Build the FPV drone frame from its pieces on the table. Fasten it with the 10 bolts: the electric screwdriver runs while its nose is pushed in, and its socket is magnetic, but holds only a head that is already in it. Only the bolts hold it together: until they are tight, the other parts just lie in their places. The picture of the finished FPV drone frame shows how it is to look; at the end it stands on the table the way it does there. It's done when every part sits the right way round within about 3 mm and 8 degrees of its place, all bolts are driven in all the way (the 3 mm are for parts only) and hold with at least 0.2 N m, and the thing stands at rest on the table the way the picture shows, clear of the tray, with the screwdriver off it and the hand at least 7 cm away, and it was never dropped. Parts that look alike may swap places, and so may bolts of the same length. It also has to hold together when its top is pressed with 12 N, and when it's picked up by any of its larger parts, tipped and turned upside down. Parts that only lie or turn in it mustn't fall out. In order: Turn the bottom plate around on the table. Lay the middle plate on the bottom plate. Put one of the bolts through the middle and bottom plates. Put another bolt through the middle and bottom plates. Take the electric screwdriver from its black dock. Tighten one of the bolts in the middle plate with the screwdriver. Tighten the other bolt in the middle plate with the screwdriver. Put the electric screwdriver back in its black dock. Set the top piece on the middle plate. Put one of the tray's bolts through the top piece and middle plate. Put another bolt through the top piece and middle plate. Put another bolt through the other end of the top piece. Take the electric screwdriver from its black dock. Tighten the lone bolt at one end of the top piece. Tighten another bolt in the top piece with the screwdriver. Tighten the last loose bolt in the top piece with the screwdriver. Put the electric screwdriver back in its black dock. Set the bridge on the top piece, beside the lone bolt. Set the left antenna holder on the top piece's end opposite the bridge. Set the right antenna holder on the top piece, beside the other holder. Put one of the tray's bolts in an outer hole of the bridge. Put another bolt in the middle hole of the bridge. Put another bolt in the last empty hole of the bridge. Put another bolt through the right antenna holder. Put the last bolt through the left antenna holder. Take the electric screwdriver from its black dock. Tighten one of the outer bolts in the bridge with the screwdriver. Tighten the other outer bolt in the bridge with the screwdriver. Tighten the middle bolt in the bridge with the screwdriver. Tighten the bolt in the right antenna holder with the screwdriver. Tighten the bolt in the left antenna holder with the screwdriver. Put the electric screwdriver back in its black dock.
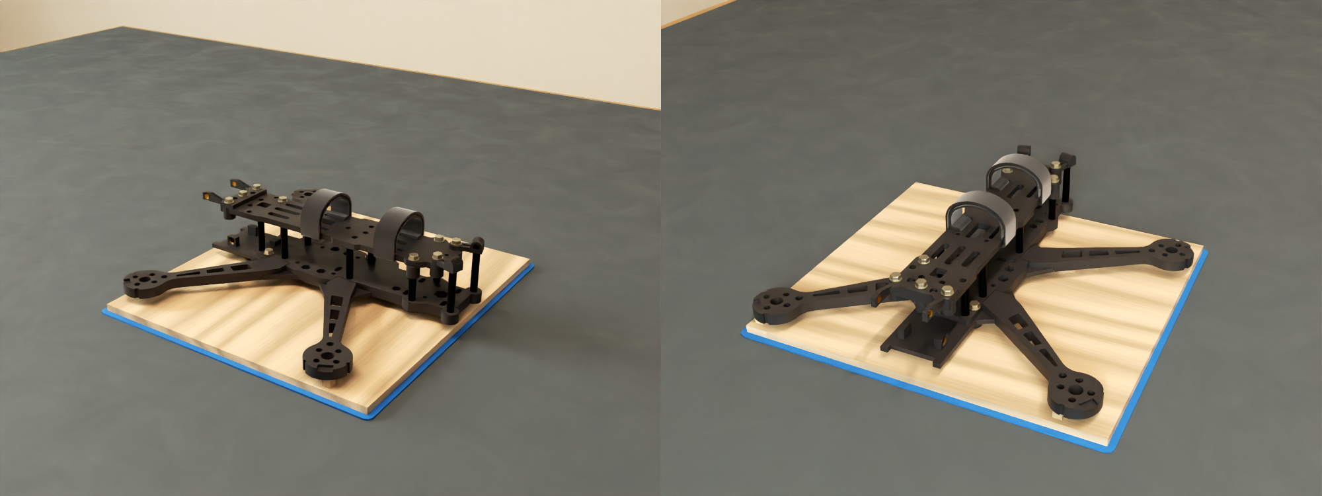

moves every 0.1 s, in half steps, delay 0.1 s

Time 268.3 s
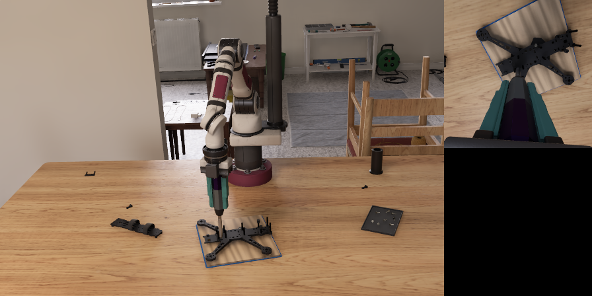C523 R486678566500600500594500467028

R500508500
R500512500
hold
hold
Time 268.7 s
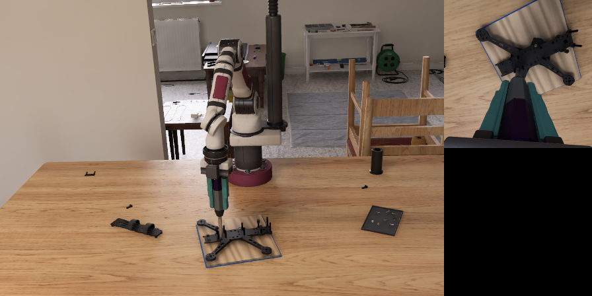C523 R486679566500600500594500467028

R500508500
hold
hold
R500506500
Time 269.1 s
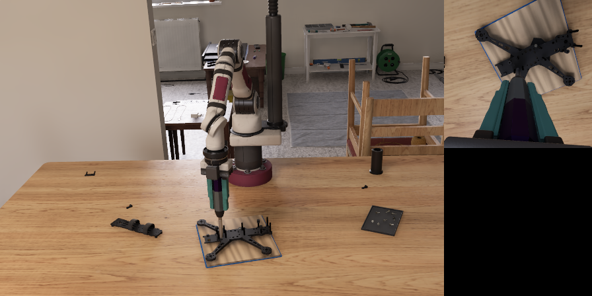C523 R486679566500600500594500467028

hold
hold
R500506500
hold
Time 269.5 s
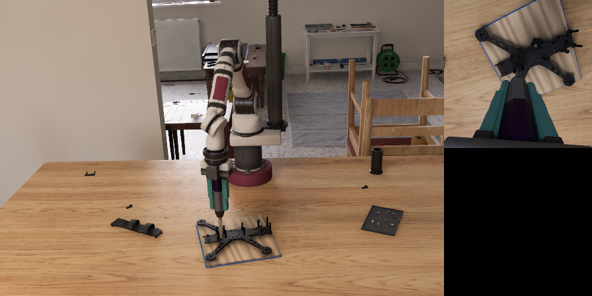C523 R486679566500600500594500467028

hold
R500506500
hold
hold
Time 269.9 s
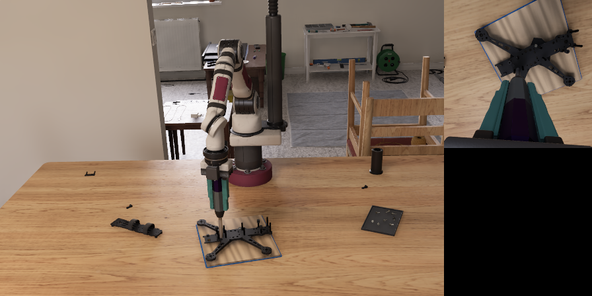C523 R486679566500600500594500467028

R500506500
hold
hold
R500506500
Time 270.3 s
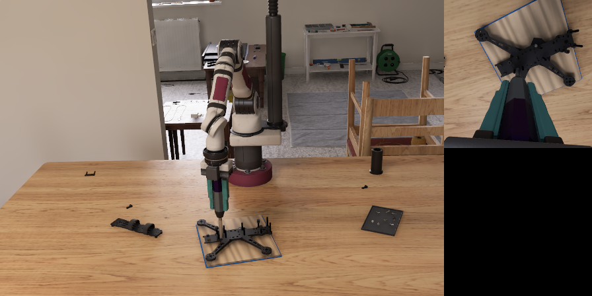C523 R486680566500600500594500467028

hold
hold
R500506500
hold
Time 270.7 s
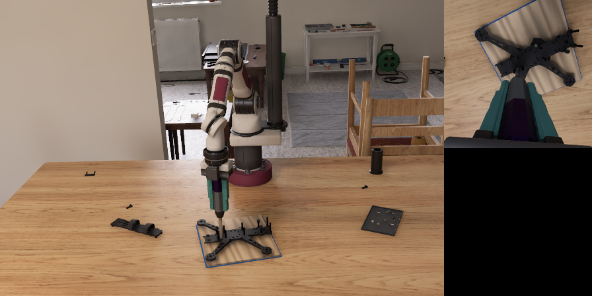C523 R486680566500600500594500467028

hold
R500506500
hold
R500506500
